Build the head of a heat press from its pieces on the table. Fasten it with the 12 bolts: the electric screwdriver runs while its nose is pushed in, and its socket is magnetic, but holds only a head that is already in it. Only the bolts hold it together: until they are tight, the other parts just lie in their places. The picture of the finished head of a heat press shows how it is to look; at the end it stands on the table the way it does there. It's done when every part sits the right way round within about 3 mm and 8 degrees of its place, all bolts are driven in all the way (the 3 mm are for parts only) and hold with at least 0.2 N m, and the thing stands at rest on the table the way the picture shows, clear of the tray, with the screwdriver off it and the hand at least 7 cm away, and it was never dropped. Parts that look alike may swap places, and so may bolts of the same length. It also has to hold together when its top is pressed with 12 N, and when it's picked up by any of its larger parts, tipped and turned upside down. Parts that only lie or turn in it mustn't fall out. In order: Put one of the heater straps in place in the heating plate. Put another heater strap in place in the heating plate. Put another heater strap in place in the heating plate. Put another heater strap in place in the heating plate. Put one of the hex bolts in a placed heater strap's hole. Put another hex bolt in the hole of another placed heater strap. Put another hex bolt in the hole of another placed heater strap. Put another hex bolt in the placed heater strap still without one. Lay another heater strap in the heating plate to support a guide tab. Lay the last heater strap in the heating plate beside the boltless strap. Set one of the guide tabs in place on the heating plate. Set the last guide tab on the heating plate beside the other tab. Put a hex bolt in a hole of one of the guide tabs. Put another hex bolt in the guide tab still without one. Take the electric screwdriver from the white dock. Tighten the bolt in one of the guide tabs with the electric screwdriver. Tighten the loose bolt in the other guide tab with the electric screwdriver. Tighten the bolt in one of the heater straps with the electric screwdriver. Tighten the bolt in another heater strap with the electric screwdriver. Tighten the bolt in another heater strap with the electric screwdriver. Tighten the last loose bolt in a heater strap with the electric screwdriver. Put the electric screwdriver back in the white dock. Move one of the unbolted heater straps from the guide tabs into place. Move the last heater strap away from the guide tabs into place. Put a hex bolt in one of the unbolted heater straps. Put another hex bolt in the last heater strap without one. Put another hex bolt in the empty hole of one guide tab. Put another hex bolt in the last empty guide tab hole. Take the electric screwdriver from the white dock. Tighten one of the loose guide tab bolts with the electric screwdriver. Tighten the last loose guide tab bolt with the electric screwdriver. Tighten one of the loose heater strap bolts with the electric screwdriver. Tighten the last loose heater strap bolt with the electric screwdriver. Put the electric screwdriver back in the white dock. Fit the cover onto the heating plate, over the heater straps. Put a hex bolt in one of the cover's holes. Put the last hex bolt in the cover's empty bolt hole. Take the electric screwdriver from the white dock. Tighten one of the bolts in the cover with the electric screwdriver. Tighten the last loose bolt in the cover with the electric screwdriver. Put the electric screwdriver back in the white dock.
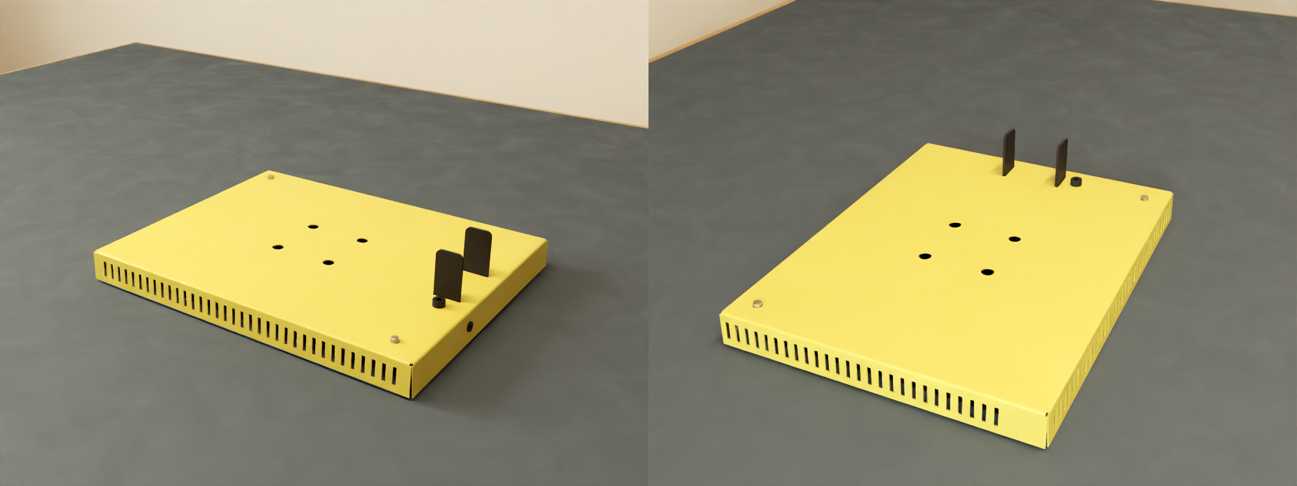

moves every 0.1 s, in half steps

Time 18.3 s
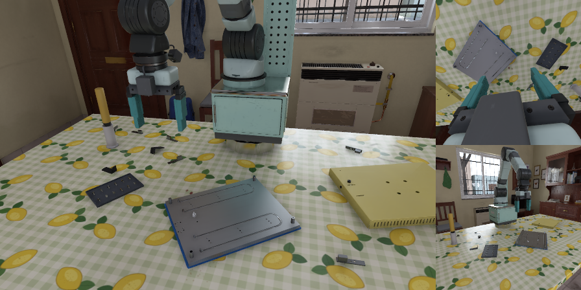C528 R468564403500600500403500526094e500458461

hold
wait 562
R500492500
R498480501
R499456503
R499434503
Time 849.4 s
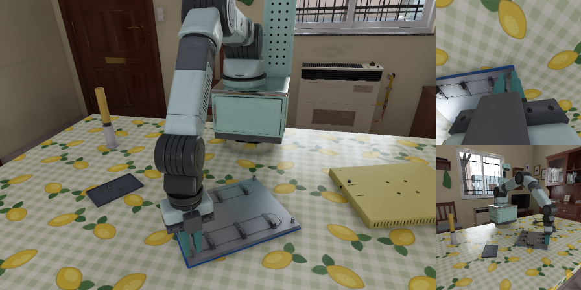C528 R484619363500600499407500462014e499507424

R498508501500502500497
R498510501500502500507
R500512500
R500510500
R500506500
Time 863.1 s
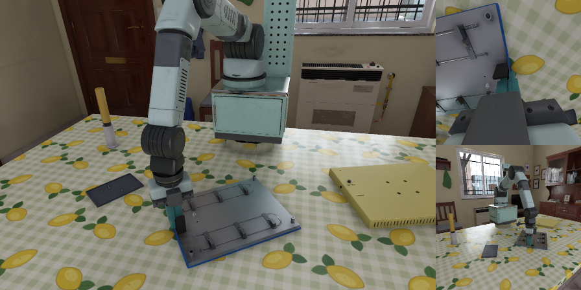C528 R471624390500600500407500463005e487498432

R500502500500500500505
hold
hold
R500500500
hold
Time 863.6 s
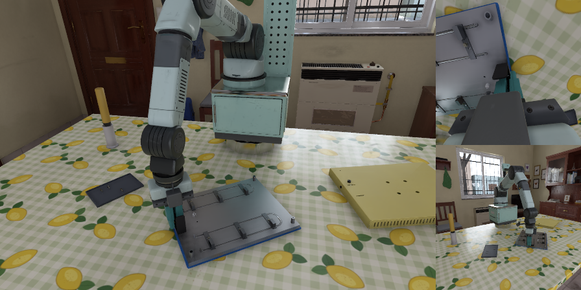C528 R471625390500600500407500463010e487498432

hold
hold
hold
hold
hold
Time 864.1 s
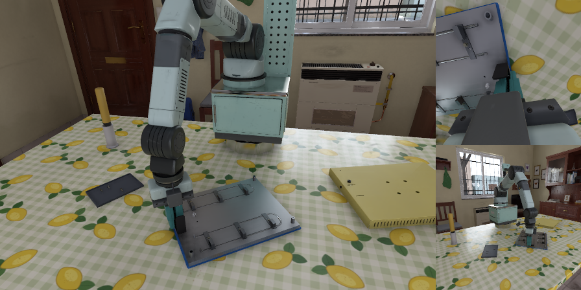C528 R471625390500600500407500463010e487498432

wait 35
R500498500
R500492500
R500484500
R500470500
R500458500
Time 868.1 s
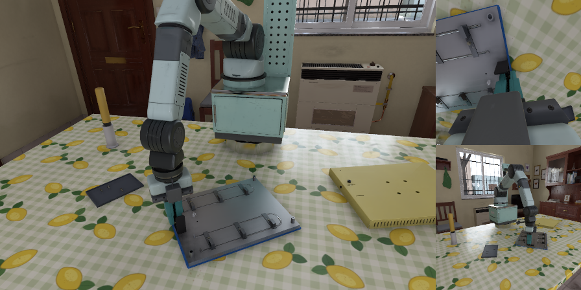C528 R471620390500600500407500463010e488495433

R502446499
R498440501
R489434505501498502500
R475432513501494502516
R457432526503490503500
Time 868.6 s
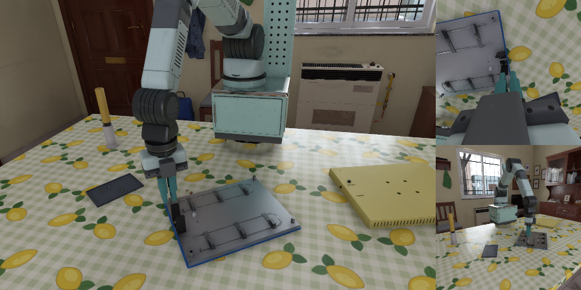C528 R468604392499600500408499460010e489484439

R436440537503488503500
R418454547504484505500
R412474554504482505500
R412494559505482507500
R413508565505482507500
